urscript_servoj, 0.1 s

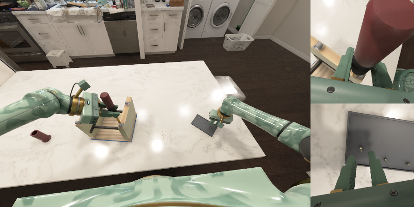R joints 28 55 -49 83 82 -83 -111, 402 -414 37, 0 0 -100, 41 91 0, 22. L joints 51 65 -63 126 104 -49 -16, 390 130 295, 20 -76 -62, -97 -25 0, 29. Torso joints 411. Base. Camera 116 -8 681, 61 -6 -79, -11 -99 0
servoj([0.4958, 0.9556, -0.8523, 1.4536, 1.4314, -1.4428, -1.9386]) # right
rq_move(203) # right
servoj([0.8976, 1.1343, -1.0996, 2.1945, 1.8216, -0.8522, -0.2811]) # left
rq_move(187) # left
set_torso([0.411])
set_base([0.000, 0.000, 0.0000])

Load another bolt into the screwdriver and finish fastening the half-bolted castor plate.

servoj([0.4969, 0.9546, -0.8525, 1.4527, 1.4317, -1.4441, -1.9384]) # right
servoj([0.8925, 1.1305, -1.1030, 2.1882, 1.8175, -0.8503, -0.2861]) # left
rq_move(255) # left
